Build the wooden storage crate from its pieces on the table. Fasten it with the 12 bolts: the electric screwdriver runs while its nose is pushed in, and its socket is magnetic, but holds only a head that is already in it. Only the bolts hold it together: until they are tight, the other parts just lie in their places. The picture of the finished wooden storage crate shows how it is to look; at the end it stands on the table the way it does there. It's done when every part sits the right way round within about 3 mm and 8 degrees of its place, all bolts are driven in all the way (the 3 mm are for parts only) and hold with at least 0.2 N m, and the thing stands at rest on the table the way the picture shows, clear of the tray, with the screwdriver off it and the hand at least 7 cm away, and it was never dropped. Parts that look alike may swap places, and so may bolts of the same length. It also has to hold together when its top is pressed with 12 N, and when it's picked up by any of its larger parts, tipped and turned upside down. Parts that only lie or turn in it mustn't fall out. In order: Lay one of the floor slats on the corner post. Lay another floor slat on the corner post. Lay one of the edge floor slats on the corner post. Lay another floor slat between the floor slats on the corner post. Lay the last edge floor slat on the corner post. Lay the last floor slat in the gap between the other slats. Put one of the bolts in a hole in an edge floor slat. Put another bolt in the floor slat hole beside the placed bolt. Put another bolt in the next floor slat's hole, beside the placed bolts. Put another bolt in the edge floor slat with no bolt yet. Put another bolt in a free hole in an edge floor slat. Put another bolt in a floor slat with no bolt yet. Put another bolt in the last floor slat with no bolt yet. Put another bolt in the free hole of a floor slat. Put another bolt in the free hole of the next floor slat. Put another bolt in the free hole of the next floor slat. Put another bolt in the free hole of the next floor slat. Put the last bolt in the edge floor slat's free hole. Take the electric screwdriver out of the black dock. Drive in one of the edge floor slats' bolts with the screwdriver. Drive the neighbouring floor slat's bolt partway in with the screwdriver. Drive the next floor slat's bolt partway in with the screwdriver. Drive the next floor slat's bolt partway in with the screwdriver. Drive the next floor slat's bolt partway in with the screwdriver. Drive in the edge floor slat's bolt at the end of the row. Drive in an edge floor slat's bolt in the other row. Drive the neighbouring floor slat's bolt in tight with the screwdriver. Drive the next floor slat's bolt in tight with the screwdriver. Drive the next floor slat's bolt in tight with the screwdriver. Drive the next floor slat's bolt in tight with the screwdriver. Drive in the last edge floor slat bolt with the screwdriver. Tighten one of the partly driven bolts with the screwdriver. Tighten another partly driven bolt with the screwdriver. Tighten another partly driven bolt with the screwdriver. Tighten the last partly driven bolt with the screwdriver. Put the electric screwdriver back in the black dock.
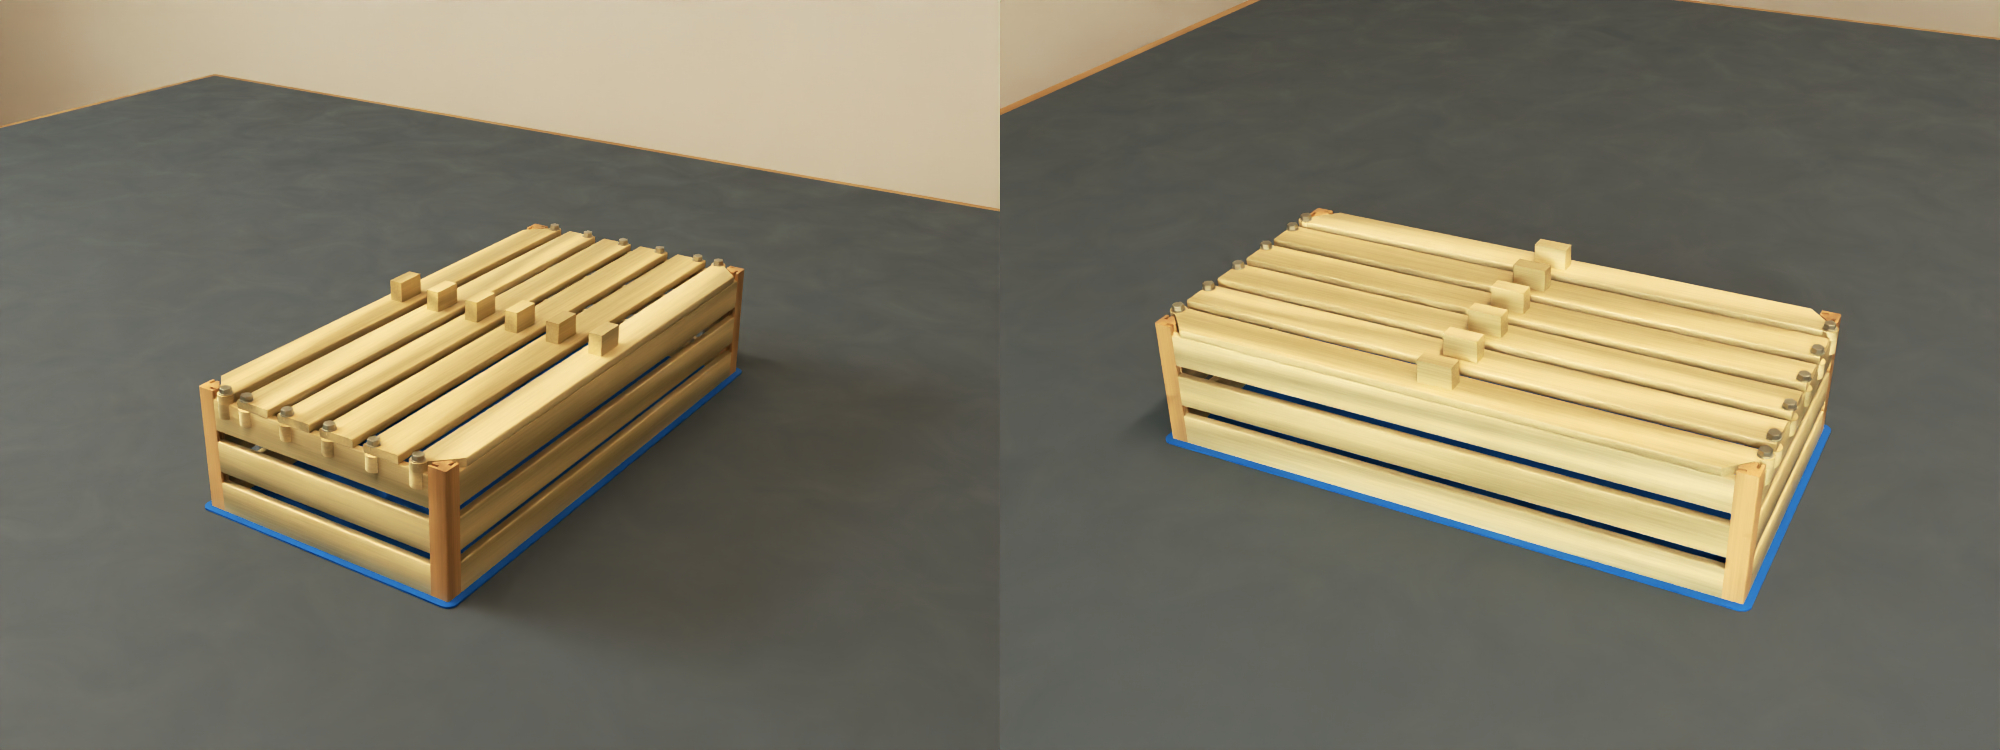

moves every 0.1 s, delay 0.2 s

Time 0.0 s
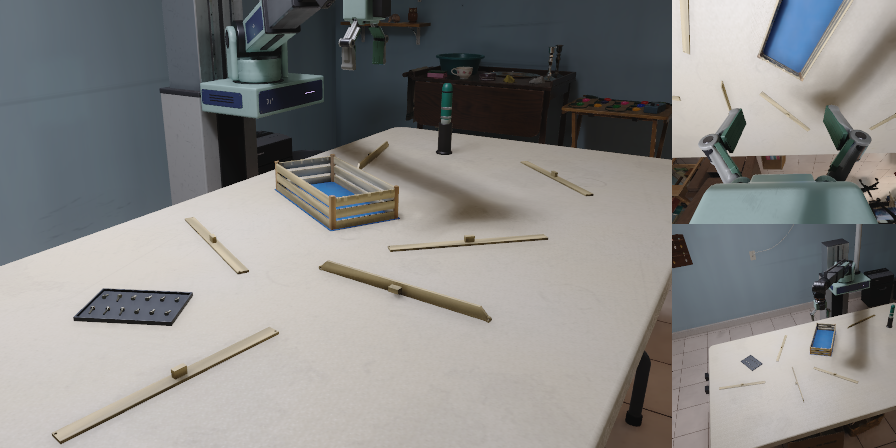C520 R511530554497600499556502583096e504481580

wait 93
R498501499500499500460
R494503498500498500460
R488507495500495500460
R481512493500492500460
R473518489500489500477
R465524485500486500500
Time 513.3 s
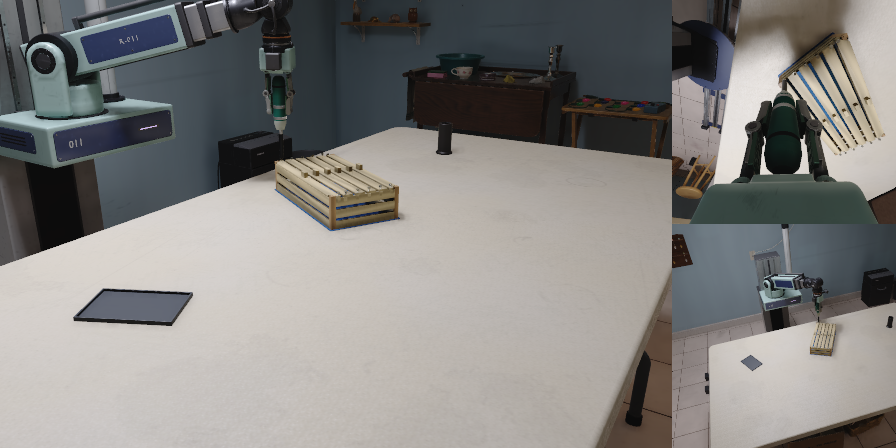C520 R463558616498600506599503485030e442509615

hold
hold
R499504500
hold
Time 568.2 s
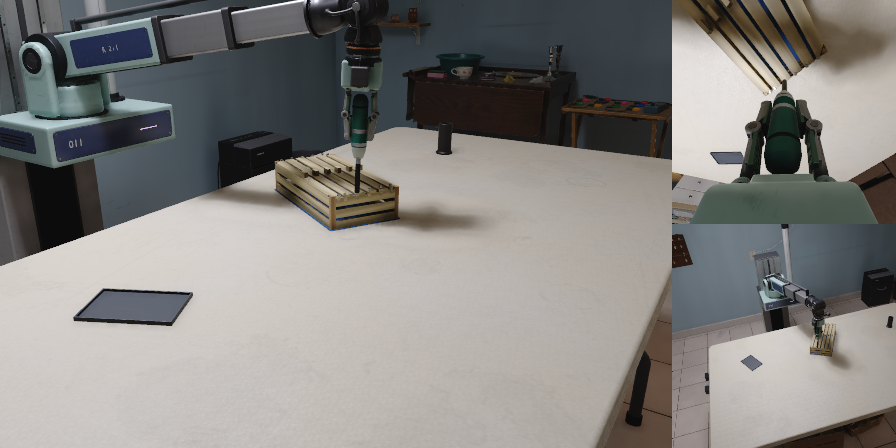C520 R508559554489599499598510484030e496508567

R519506516485500516500
R514505512489501512500
R508501506
R501495501500500499500
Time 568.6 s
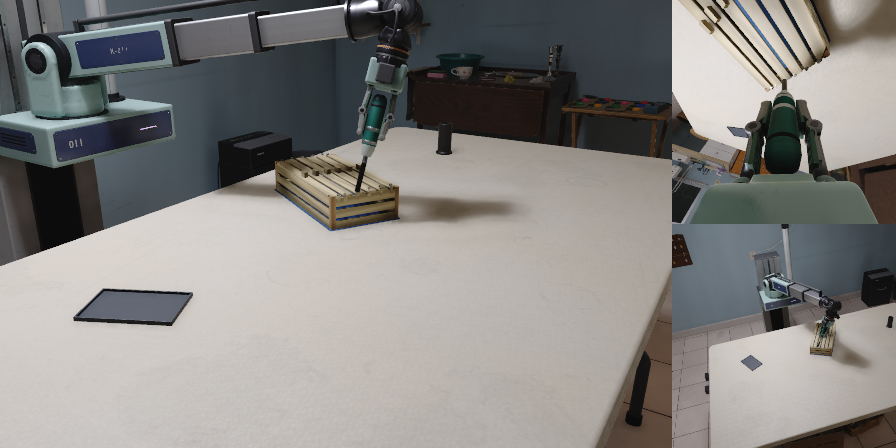C520 R515560560468593481594528481030e512513579

R496489497505500493500
R492486495506499491500
R493486496507499490500
R495489497507499490500
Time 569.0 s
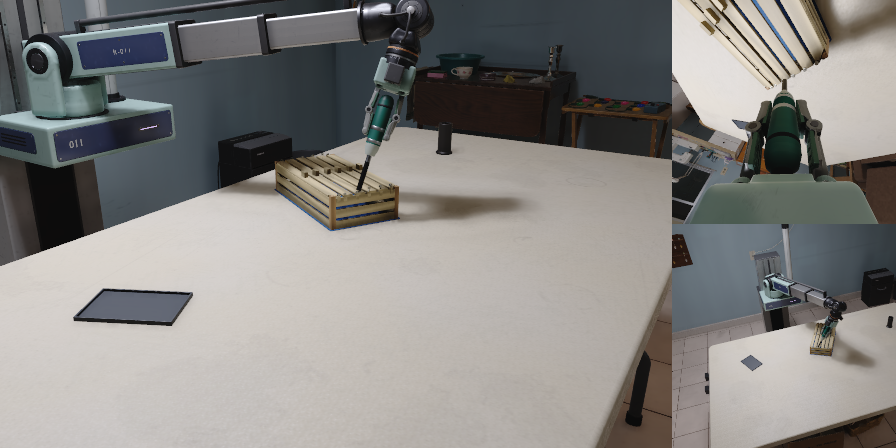C520 R516558560470593481594527480030e510510577

R497491498507499489500
R497493498506499489500
R498496498506500489500
R498497499505500491500
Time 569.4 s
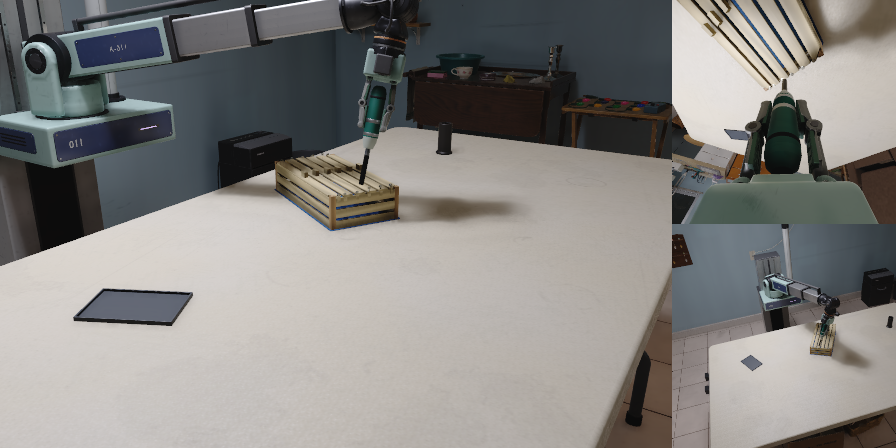C520 R514555559482598489597516483030e501505573

R498498500505500492500
R498499500503500494500
R498501499502500495500
R499502499
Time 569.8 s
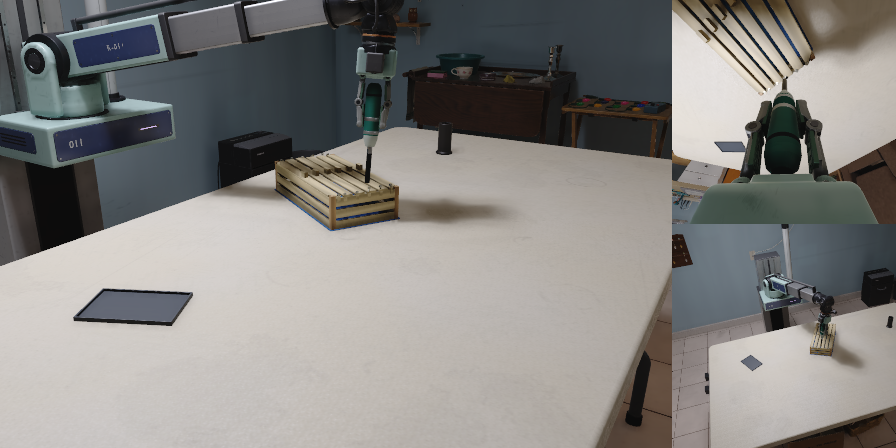C520 R513555558493600495599507484030e495504571

R500503500501500499500
R500503500
hold
R500502500
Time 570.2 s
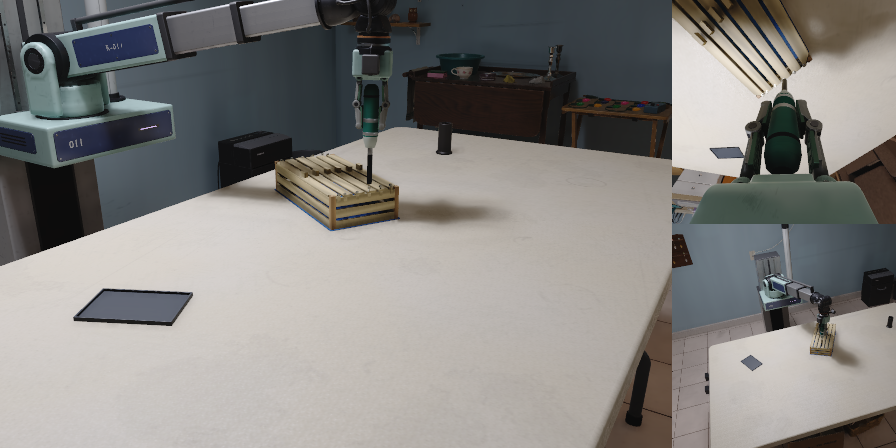C520 R512556558496600496599504484030e494505570

hold
hold
hold
R499499500
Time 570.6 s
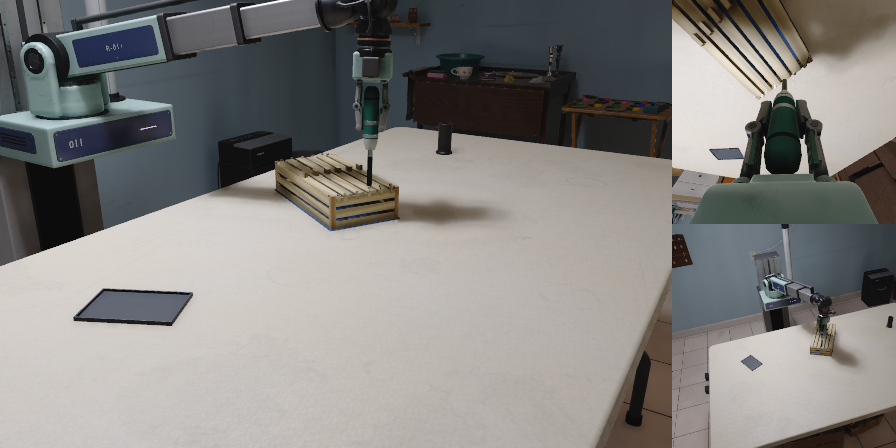C520 R512557558496600497599504484030e494505570

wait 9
R500500500
R501501500
R501503499
R501504499
R500504499
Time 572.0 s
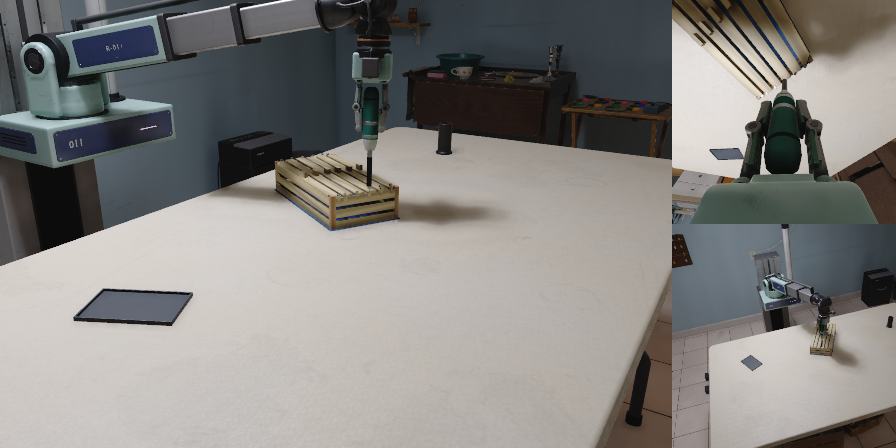C520 R512557558496600497599504484030e494506570

R500505500
R500505500
hold
hold
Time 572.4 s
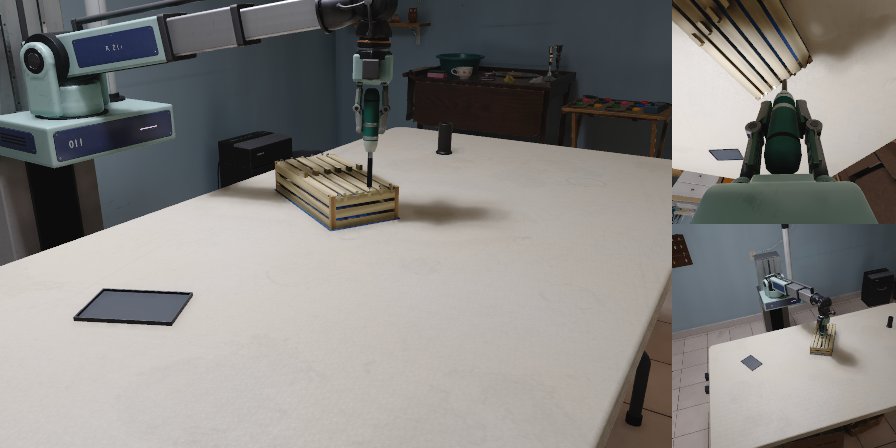C520 R513558558496600497599504484030e494506570

R500500500
R500498500
hold
hold
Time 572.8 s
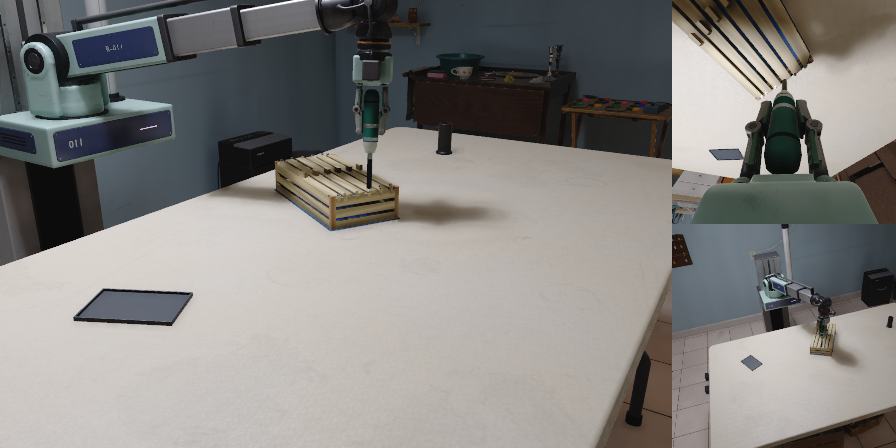C520 R512558558495600496599504484030e494506570

hold
R500499501
hold
hold
R500499500501500499500
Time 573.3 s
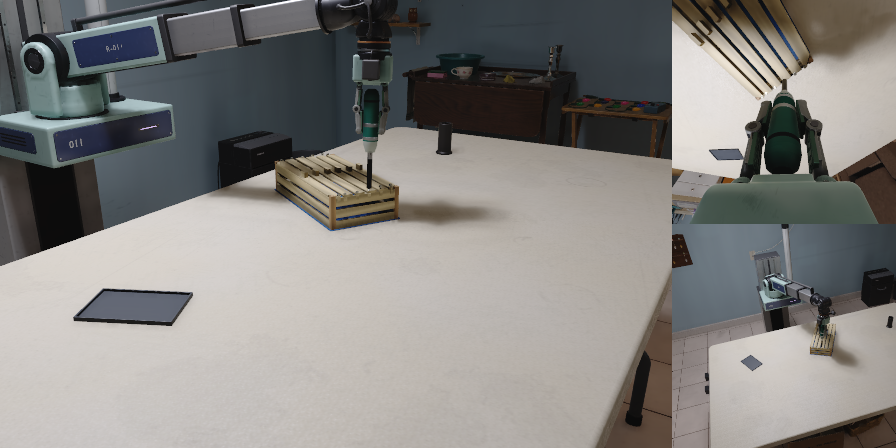C520 R512558558495600496599504484030e494506570

R499499497503500499500
R498499494505500498500
R498500492507500498500
R498500491507500498500
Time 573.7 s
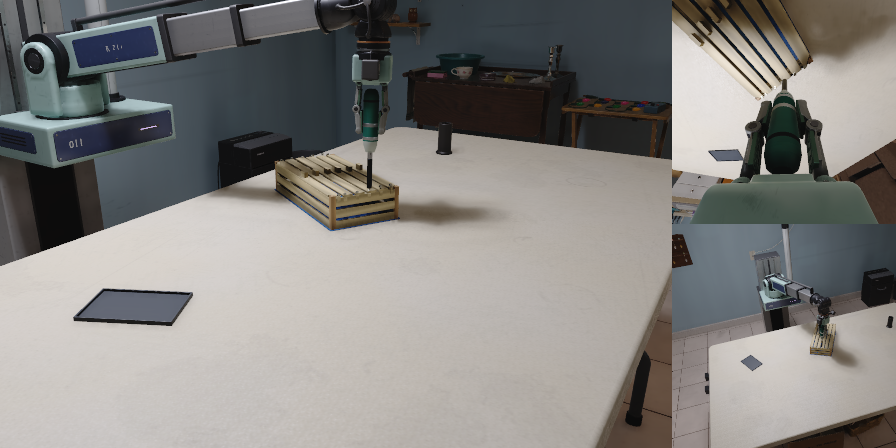C520 R512558557496600499599503484030e493506568

R499502493506500499500
R500503496
R501504499
R501505500
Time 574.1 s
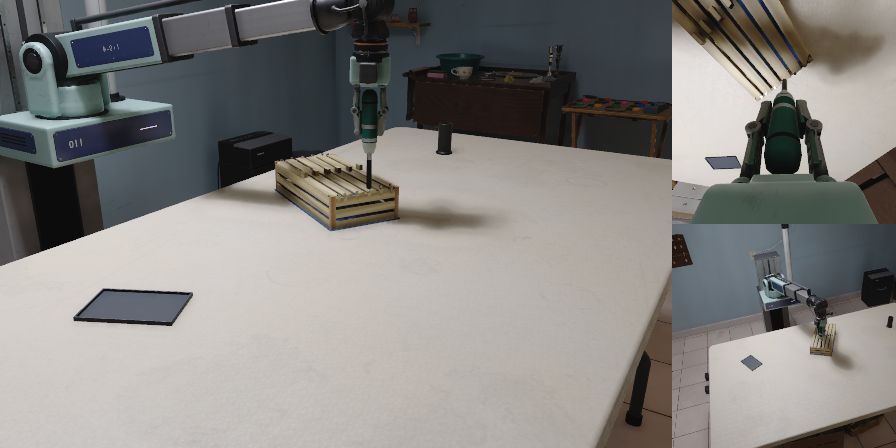C520 R511558555498600506599503485030e492506562

R501505501
R501506501
hold
hold
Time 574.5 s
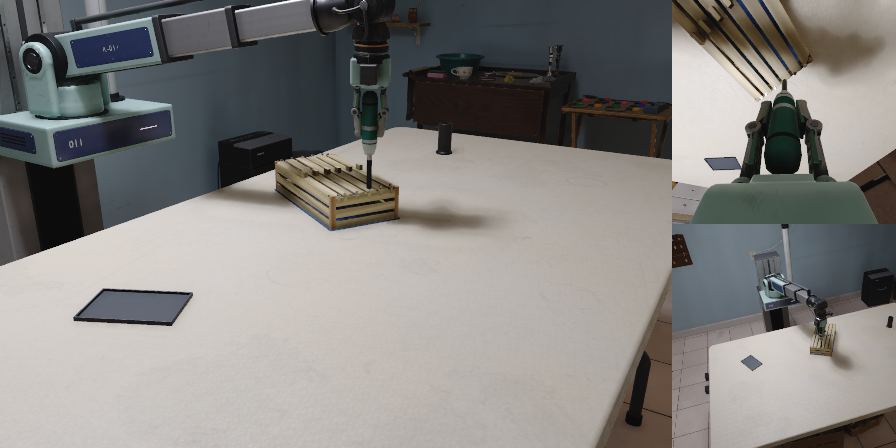C520 R512558555498600506599503485030e493507562

hold
R500504500
hold
hold
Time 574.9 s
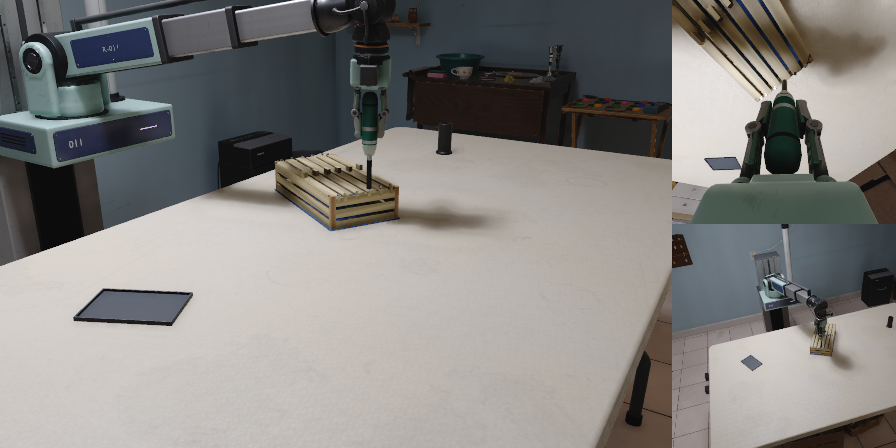C520 R512559555498600506599503485030e493507562

hold
hold
hold
R500505500
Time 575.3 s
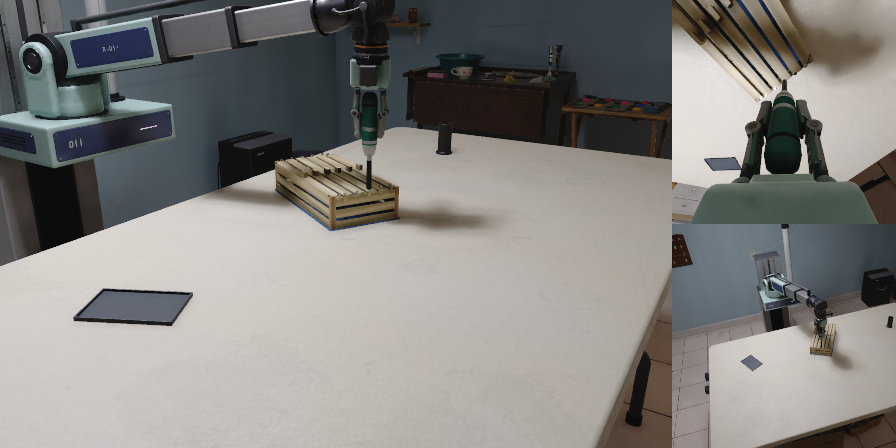C520 R512559555498600506599503485030e492507562

hold
hold
hold
hold
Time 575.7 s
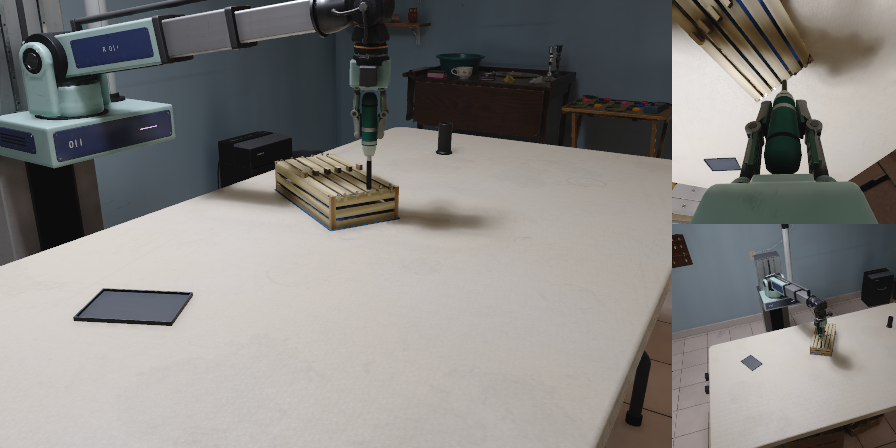C520 R511559555498600506599503485030e492507562

hold
hold
hold
hold
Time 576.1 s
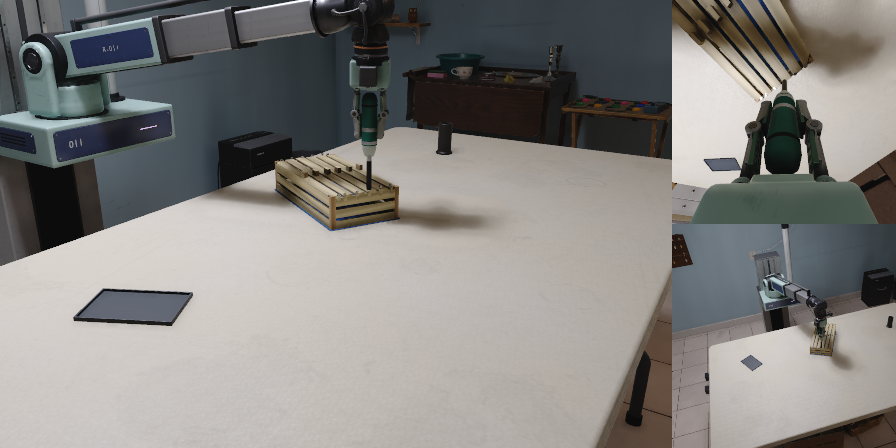C520 R511559555498600506599503485030e492507562

hold
hold
hold
hold
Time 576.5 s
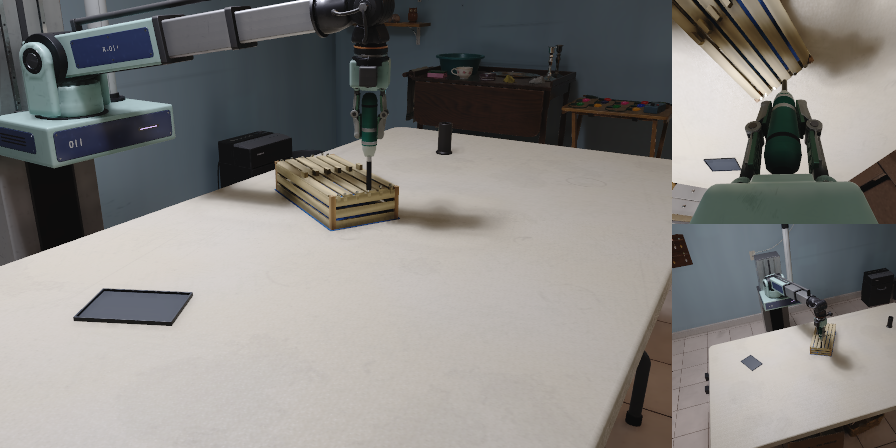C520 R511559555498600506599503485030e492508562

hold
hold
hold
hold
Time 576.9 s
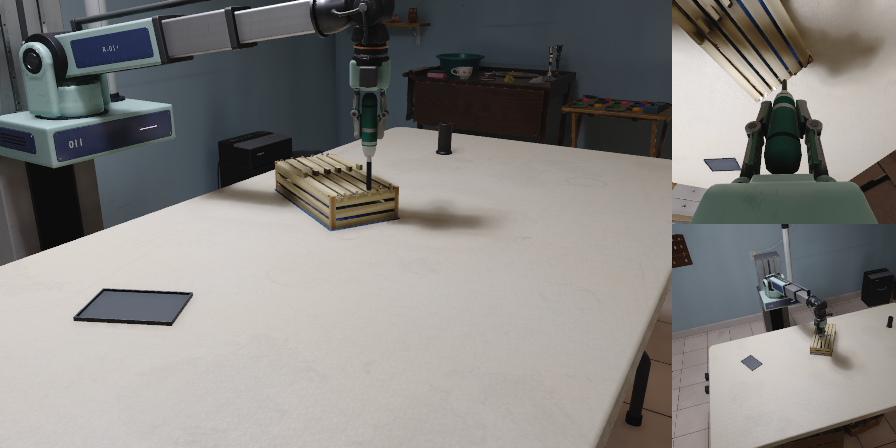C520 R511559555498600506599503485030e492508562

R501504500
hold
hold
hold
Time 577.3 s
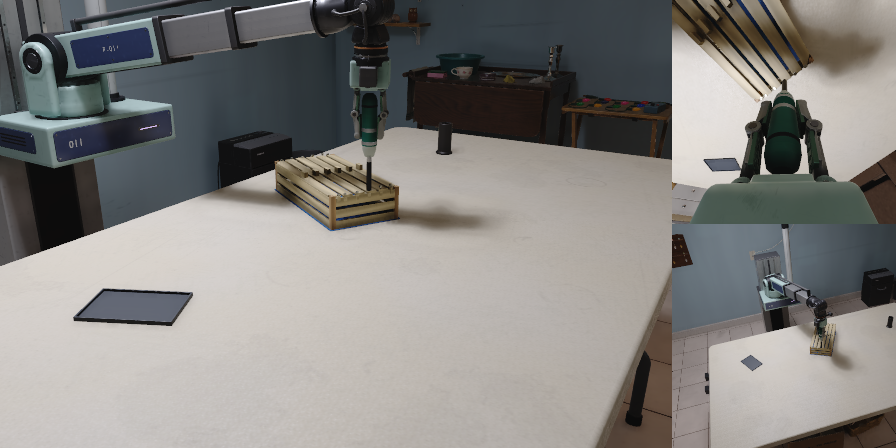C520 R512559554498600506599503485030e492508562

R500504500
hold
hold
R501504501
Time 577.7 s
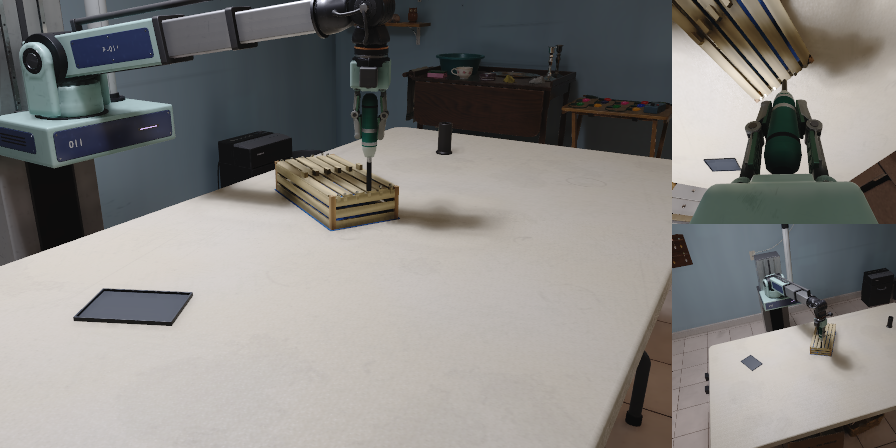C520 R511560554498600506599503485030e492508562

hold
hold
hold
hold
